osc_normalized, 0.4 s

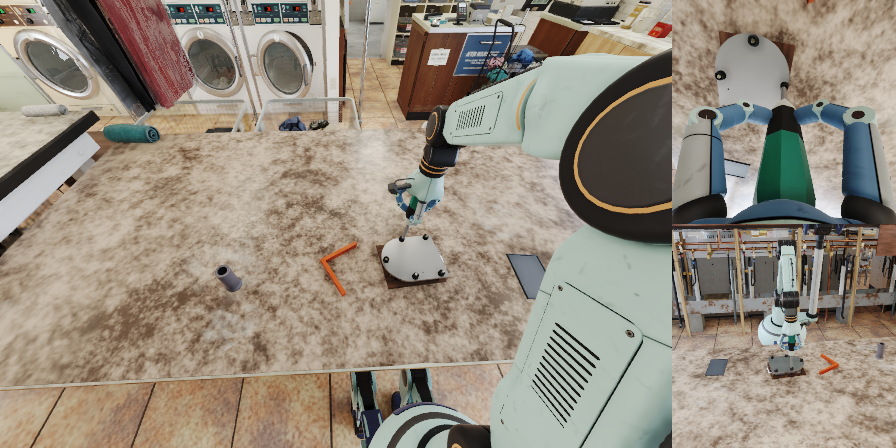R 457 -24 164, -2 4 -100, 96 -27 -3, 29, tips 0 -23 132, 19 10 132, -20 12 131. Base. Camera 57 207 639, 62 -3 -78, -4 -100 0

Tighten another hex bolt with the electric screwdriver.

[-0.013, 0.003, -0.003, 0.000, 0.000, 0.000, 0.81, 0.000, 0.000, 0.000, 0.000, 0.000, 0.000, 0.000, 0.000, 0.000, 0.000, 0.000, 0.000]
